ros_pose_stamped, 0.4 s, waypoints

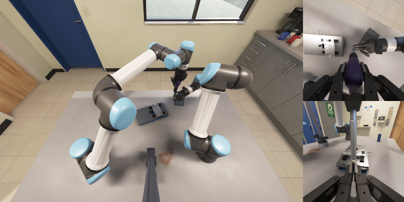R 501 -227 866, -49 86 -14, 87 50 0, 3. L 492 -209 1071, 0 0 -100, 40 -92 0, 34. Camera -86 -1 1616, 60 -1 -80, -1 -100 0
right_pose: {position: {x: 0.5010, y: -0.2266, z: 0.8660}, orientation: {x: -0.379, y: -0.652, z: -0.329, w: 0.569}}
right_gripper: {position: 0.0029}
left_pose: {position: {x: 0.4916, y: -0.2089, z: 1.0708}, orientation: {x: -0.979, y: -0.203, z: -0.002, w: 0.001}}
left_gripper: {position: 0.0339}

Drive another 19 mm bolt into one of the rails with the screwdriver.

right_pose: {position: {x: 0.5011, y: -0.2273, z: 0.8707}, orientation: {x: -0.379, y: -0.651, z: -0.329, w: 0.569}}
right_gripper: {position: 0.0000}
left_pose: {position: {x: 0.4915, y: -0.2090, z: 1.0693}, orientation: {x: -0.969, y: -0.246, z: -0.001, w: 0.001}}
left_gripper: {position: 0.0246}
